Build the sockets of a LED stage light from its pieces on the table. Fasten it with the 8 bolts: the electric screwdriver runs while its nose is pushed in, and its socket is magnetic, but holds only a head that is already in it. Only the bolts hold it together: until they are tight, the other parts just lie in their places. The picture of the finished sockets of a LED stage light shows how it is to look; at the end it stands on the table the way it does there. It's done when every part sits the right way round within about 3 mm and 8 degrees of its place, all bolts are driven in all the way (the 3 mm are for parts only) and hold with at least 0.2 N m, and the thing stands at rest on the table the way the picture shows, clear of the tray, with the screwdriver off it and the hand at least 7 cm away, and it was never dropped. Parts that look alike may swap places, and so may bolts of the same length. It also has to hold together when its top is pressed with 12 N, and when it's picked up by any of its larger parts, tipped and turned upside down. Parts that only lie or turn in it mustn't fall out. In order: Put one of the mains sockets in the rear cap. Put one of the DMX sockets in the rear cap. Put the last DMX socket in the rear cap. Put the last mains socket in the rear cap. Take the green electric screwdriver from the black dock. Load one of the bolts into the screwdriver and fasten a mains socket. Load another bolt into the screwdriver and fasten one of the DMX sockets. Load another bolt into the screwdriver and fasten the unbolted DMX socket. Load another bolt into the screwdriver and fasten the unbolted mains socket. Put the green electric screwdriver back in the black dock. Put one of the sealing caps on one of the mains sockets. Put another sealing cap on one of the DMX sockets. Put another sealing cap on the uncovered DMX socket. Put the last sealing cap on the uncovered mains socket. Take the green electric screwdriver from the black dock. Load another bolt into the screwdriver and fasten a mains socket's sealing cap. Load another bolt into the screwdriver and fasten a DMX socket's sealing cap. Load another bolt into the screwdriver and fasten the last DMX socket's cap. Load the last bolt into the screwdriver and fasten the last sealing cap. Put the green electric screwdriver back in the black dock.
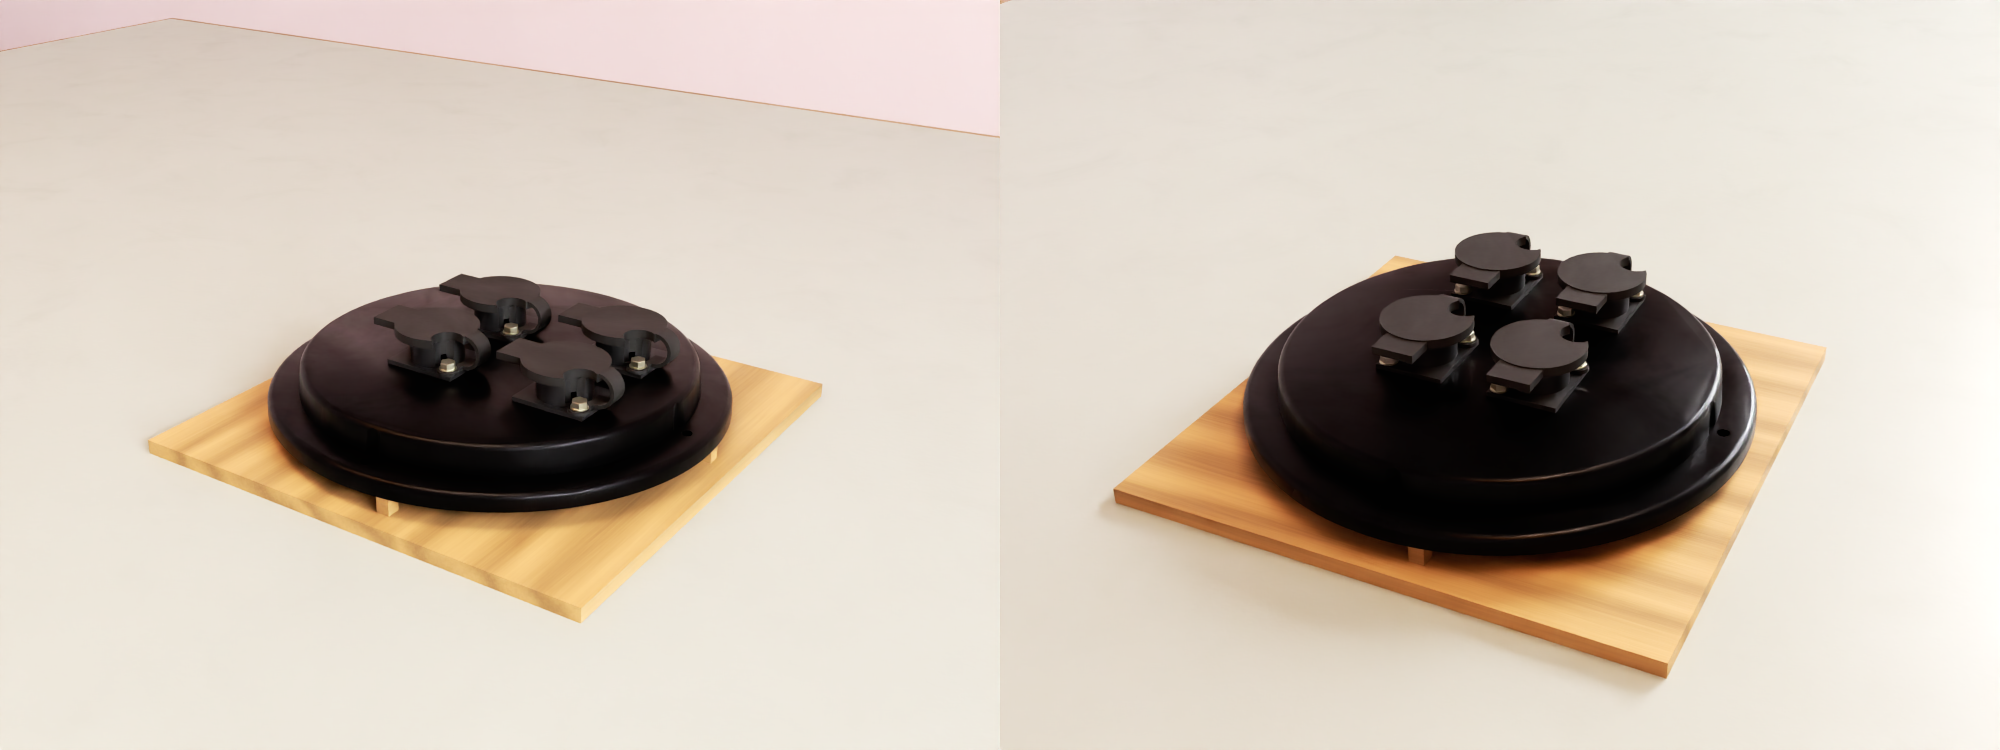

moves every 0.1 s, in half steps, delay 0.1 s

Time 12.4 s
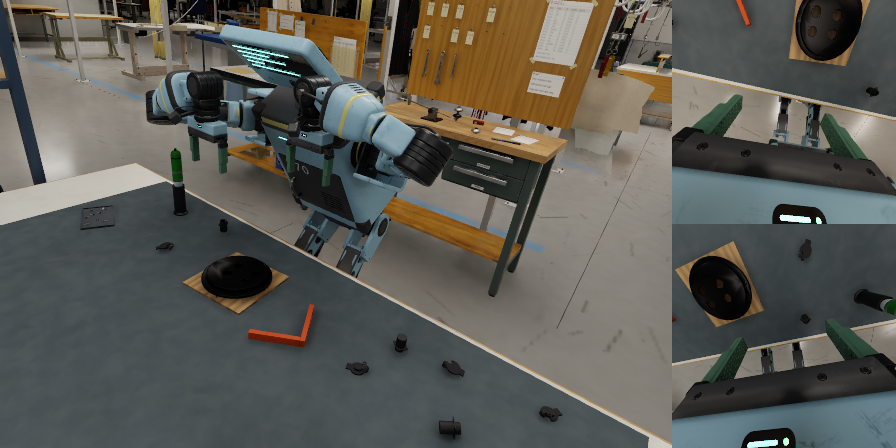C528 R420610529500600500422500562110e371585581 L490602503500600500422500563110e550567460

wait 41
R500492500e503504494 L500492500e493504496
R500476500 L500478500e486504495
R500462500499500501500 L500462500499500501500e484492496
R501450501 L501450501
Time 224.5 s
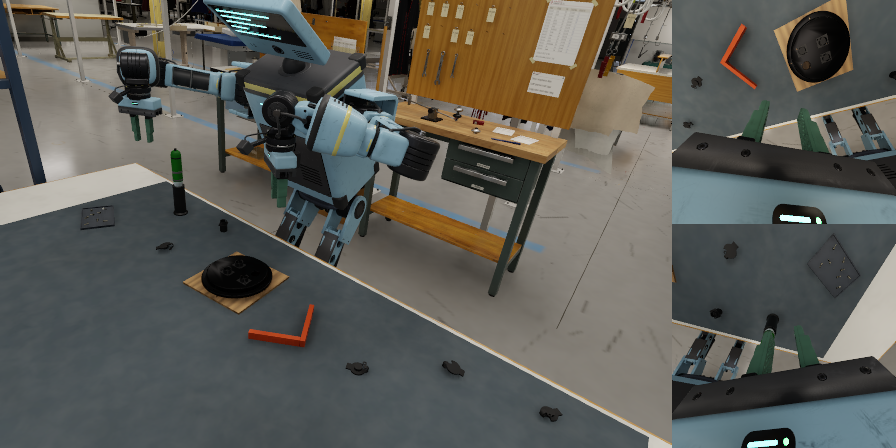C528 R361608564500600500401500514029e345570638 L474608476501600500466500594044e548572476

L480516528500528500500
L474526544500542500500
L464534557500558500500
L455536564500568500500
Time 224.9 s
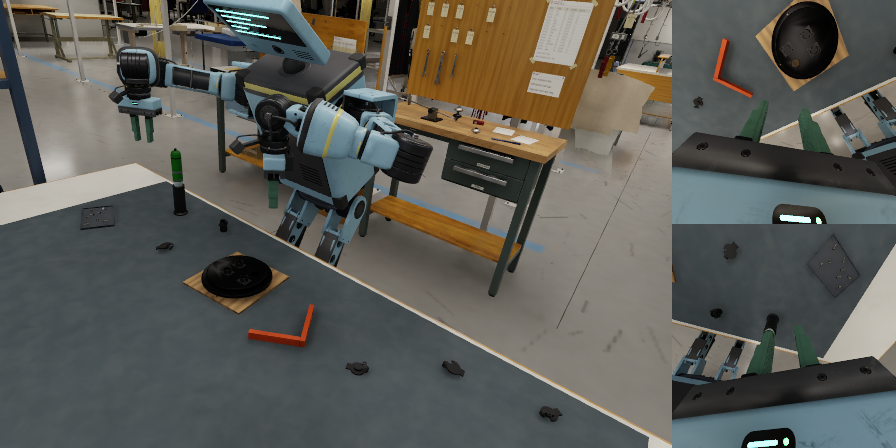C528 R361608564500600500401500514029e345570638 L468613484501600500497500600044e542574475

L451542569500572500500e440514491
L449546570500574500500
L449546570500574500500
L448544572501574501500
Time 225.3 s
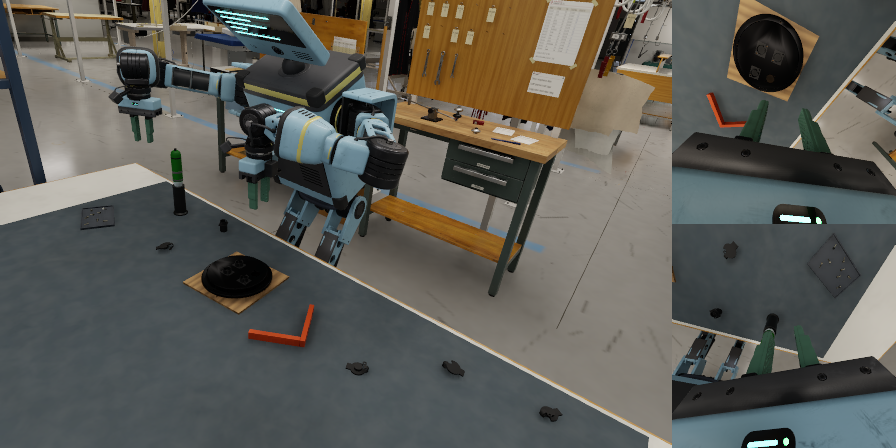C528 R361608564500600500401500514029e345570638 L457623500501600500551500586044e528578473

L451544572501576501500
L455542573500576500500e427518509
L455542573500574500500
L449544573500574500500
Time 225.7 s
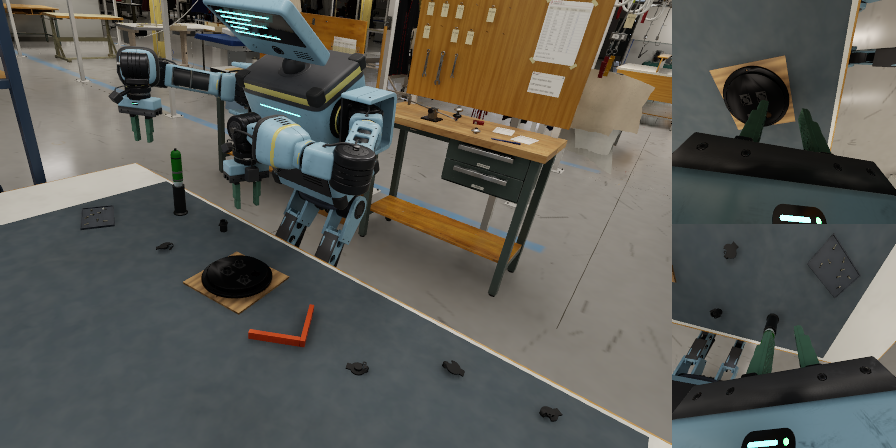C528 R361607564500600500401500514029e345570638 L446632516501600500590499544044e511583475

L448548575501574501500
L450548576501574501500
L451548572500574500500
L449548570500574500500e424516539
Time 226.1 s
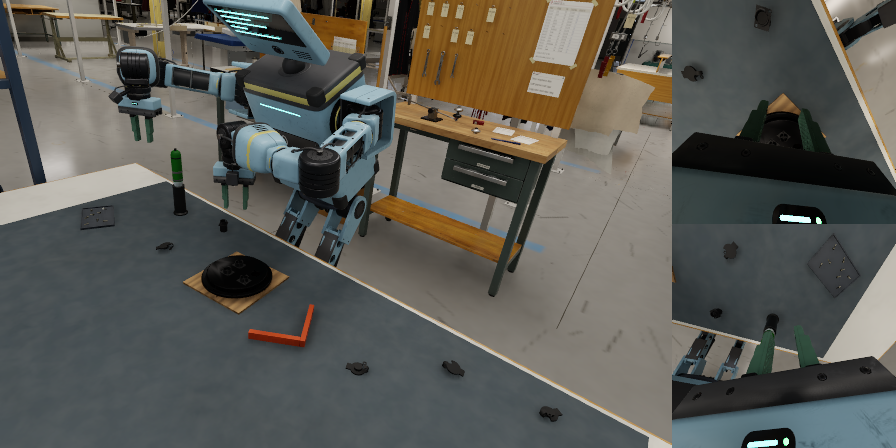C528 R361608564500600500401500514029e345570638 L435643532501600500599499488044e493590482

L449546567500574503500
L453542563500572503500
L461534557500564500500
L468526550500552500500
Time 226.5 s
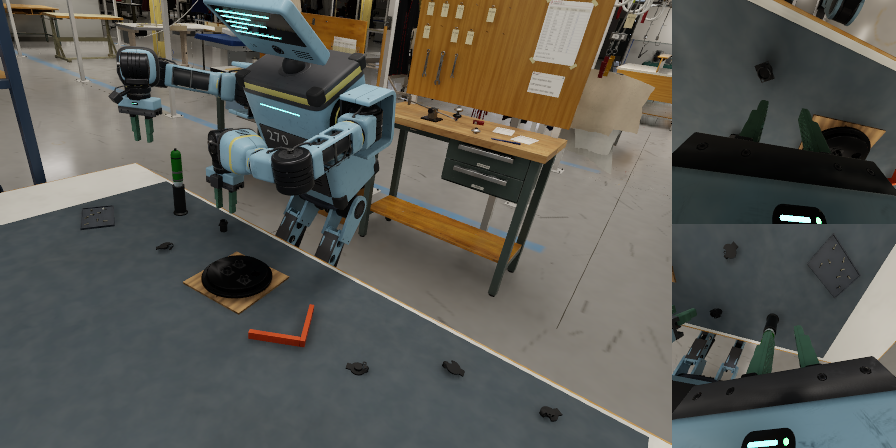C528 R361608564500600500401500514029e345570638 L425652546501600499579499438044e478593492

L476516538501536501500
L486512525501522501500
L492506512500512500500
hold
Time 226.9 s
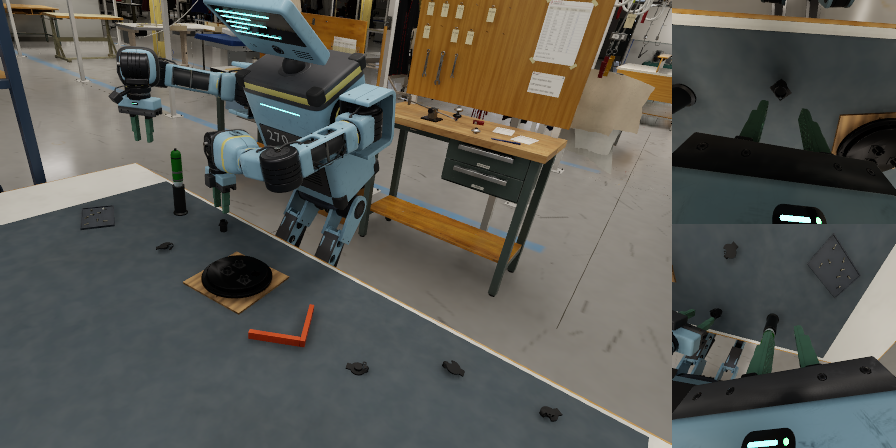C528 R361608564500600500401500514029e345570638 L421655552501600500565499424044e473594496

hold
hold
hold
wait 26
L500502500500500500485
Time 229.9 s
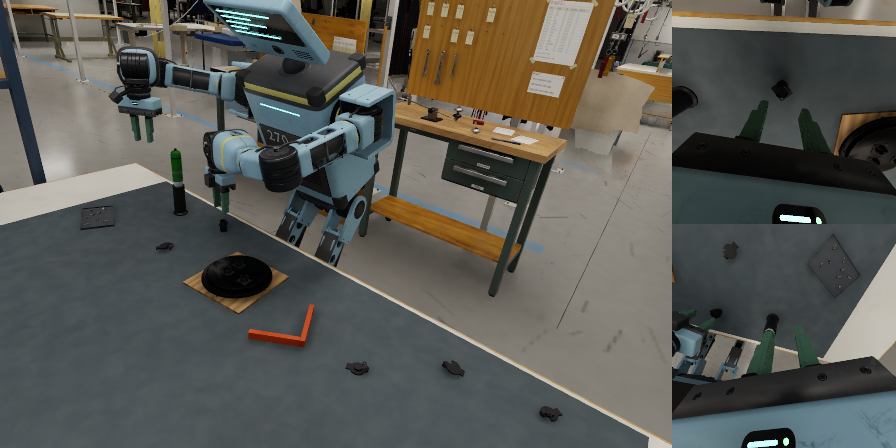C528 R361608564500600500401500514029e345570638 L421655552501600500565499424044e473594496

L502506504
L502512507500498500500
L503522508
L502532507500496500500
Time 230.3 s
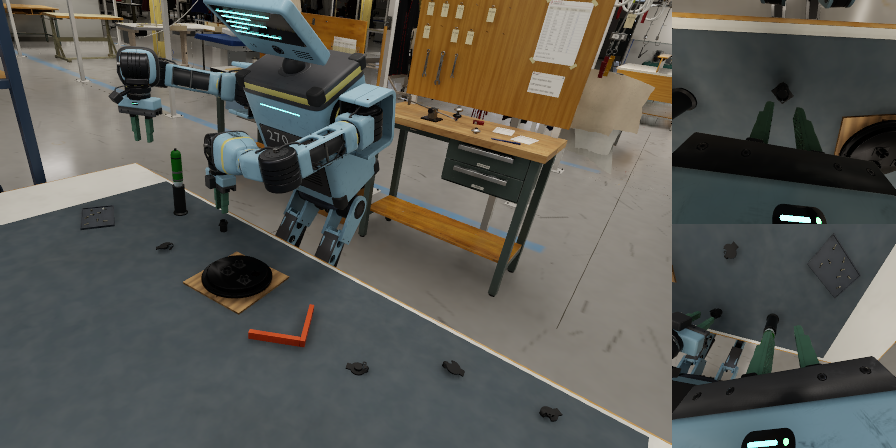C528 R361608564500600500401500514029e345570638 L421658554501600500565499424029e473596497

L502534507
L502530507
L502522504
L501516501
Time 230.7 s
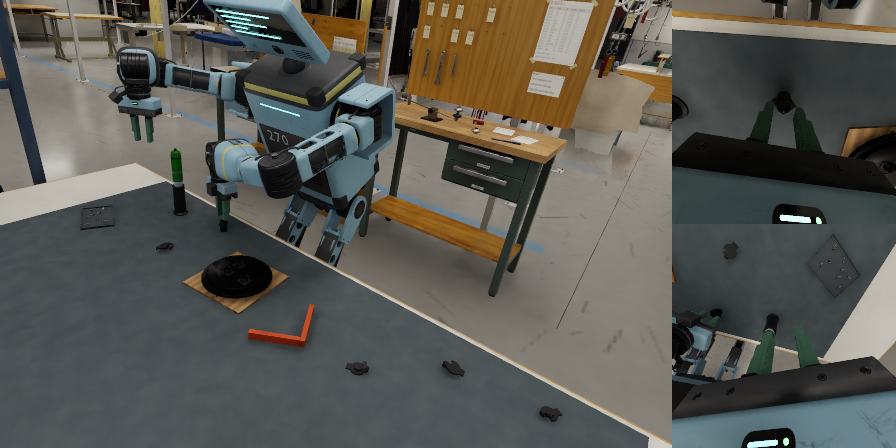C528 R361608564500600500401500514029e345570638 L422664555501600500566499425029e473599498

hold
L500502500
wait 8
L500502500
L499506501
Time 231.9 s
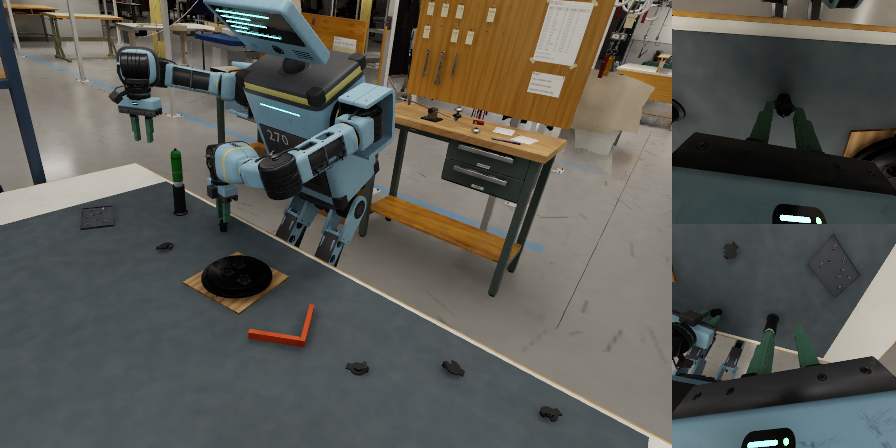C528 R361608564500600500401500514029e345570638 L422665555501600500566499425029e473600499

L497512500
L499512499
L499512499
L498512496
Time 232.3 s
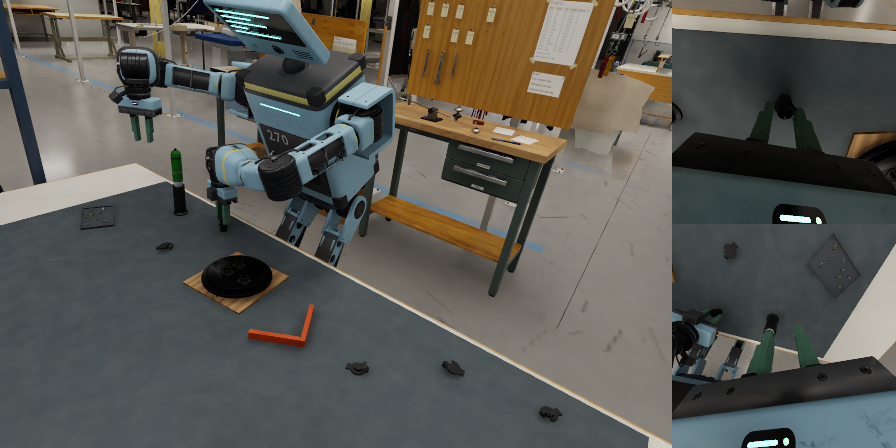C528 R361608564500600500401500514029e345570638 L421668555501600500566499425029e473601499

L500512497
L500510500
L500500500
hold
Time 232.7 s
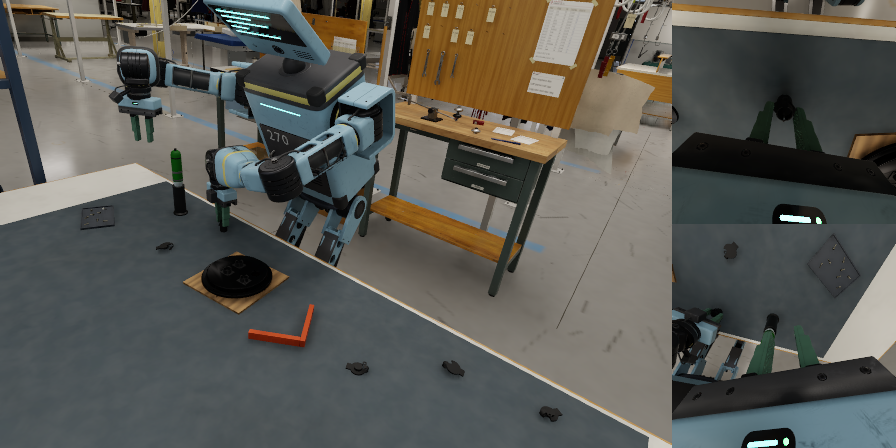C528 R361608564500600500401500514029e345570638 L421669555501600500566499425029e473602499

hold
hold
hold
hold
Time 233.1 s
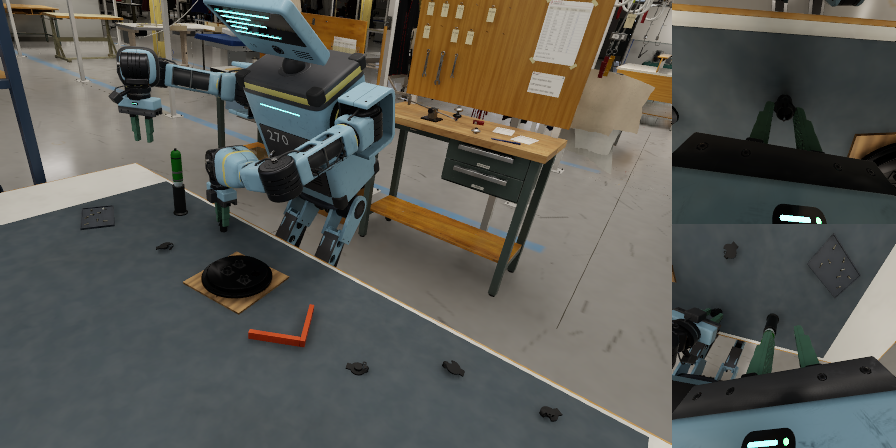C528 R361608564500600500401500514029e345570638 L421669554501600500566499425029e473602499

L500500500500500500471
hold
hold
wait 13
L501494501
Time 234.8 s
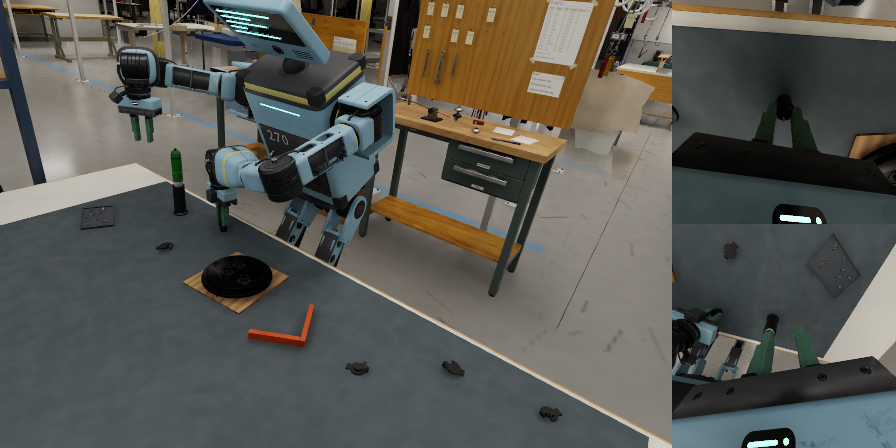C528 R361608564500600500401500514029e345570638 L421669554501600500566499425021e473602499

L501486501
L497476500
L497466500
L500454500
